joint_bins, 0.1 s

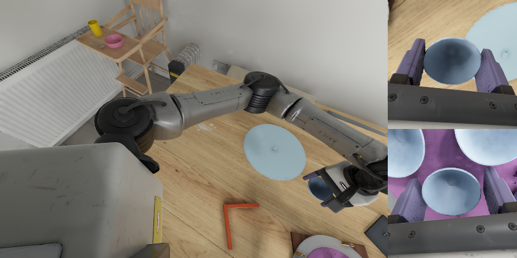R joints 68 32 -82 89 62 -85 87, 582 -166 40, 15 -8 -98, -50 -87 -1, 76. L joints 78 26 -76 89 -91 102 78, 539 100 168, -17 -3 -98, -26 97 1, 66. Torso joints 503. Base. Camera 165 66 635, 4 49 -87, 100 -8 0

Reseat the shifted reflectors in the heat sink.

130 129 130 131 130 124 129 207 128 128 128 128 128 128 128 149 128 128 128 128
